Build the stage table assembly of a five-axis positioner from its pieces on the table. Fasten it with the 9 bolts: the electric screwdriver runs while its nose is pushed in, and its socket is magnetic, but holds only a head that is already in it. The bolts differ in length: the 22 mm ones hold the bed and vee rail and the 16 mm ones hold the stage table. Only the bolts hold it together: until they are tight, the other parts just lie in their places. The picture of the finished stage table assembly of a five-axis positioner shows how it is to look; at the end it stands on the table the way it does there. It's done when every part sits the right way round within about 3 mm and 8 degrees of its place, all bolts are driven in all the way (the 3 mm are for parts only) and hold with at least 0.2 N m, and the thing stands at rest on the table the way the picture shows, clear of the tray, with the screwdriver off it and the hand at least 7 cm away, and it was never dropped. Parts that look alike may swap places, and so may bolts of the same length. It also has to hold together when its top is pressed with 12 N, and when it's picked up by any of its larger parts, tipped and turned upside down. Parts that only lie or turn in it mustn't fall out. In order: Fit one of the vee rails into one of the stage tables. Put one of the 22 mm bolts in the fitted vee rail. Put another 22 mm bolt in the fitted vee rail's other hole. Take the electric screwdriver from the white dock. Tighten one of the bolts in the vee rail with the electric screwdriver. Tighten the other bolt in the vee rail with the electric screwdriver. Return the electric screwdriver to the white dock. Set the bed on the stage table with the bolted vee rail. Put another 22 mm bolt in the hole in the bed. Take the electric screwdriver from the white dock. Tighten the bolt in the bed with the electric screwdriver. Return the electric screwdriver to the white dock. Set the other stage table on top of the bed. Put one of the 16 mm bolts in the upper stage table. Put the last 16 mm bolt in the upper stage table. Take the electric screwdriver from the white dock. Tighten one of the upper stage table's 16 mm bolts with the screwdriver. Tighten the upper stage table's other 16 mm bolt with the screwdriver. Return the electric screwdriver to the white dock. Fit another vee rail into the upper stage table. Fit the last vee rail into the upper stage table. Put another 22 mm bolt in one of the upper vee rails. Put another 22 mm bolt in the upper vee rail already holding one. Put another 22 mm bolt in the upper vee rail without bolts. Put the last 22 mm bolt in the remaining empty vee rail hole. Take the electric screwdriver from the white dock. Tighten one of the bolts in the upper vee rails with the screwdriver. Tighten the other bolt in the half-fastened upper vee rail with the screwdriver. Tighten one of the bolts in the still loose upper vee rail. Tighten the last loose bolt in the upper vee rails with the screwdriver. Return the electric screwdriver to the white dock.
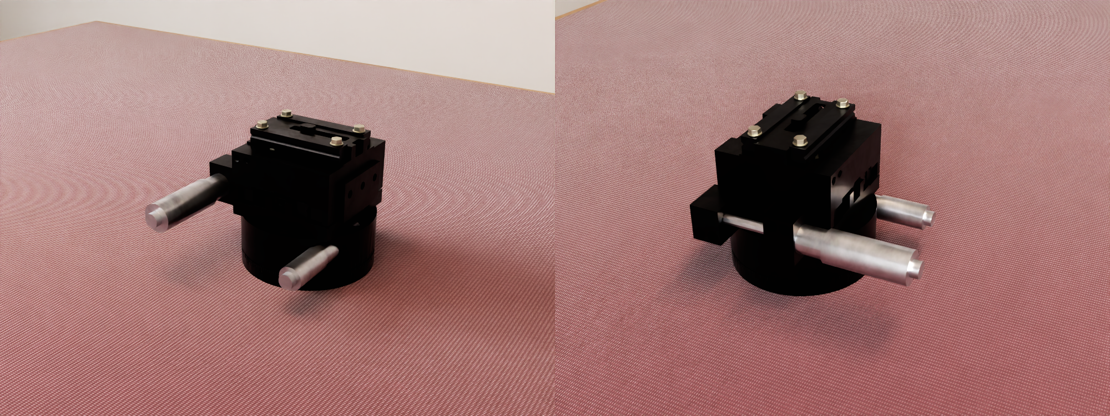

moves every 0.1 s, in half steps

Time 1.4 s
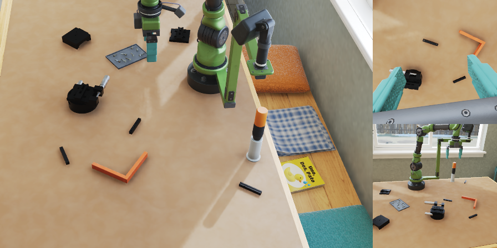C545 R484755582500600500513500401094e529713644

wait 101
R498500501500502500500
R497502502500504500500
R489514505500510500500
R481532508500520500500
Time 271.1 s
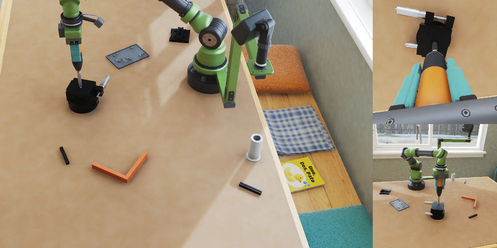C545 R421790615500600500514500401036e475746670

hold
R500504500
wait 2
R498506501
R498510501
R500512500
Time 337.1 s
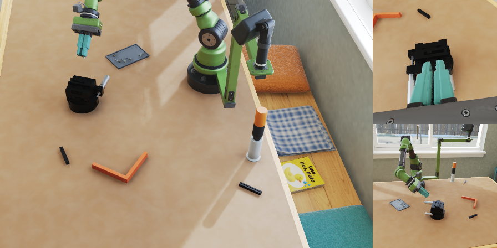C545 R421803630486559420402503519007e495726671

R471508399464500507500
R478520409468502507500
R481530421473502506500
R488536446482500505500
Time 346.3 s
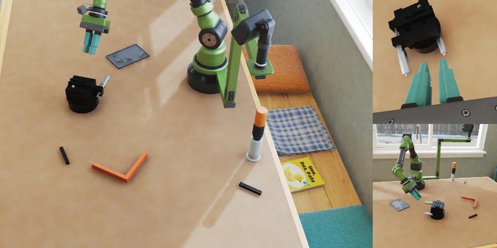C545 R427812651480579442409507541011e500723669

R535530599539512486505
R536536596538512484500
R536544589536514486500
R535552585534514487500
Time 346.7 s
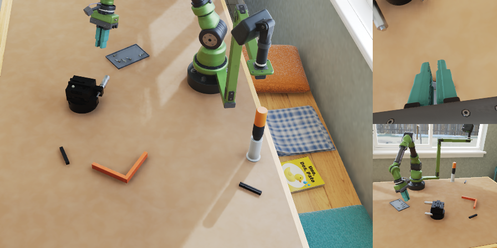C545 R433819669484592465413504550011e503721667

R532562573530510487500
R526566560525508491500
R519564543517506493500
R511558527509504496500
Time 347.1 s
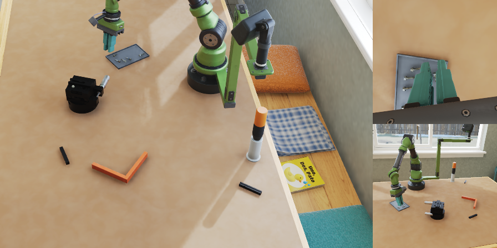C545 R439834682490598483417501556011e498724667

R506542513506502498500
R502524503
hold
hold
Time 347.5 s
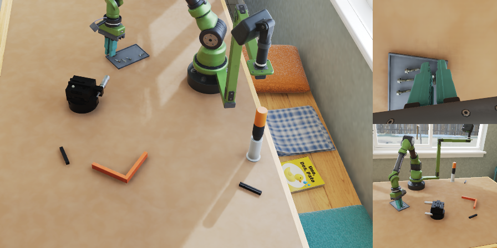C545 R440838683490598485417500556011e495726668

R500500500
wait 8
R502502499
R505504497
R507508496
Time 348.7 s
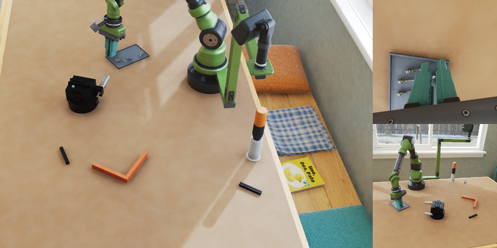C545 R441839683490598485417500556011e495726668

R506512498
R504516499
R502516499
R500512500
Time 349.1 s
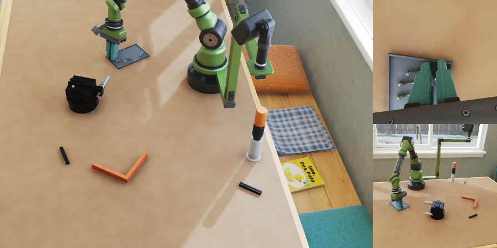C545 R441842683490598485417500556011e493727668

hold
R500504500
R500504500500500500489
hold
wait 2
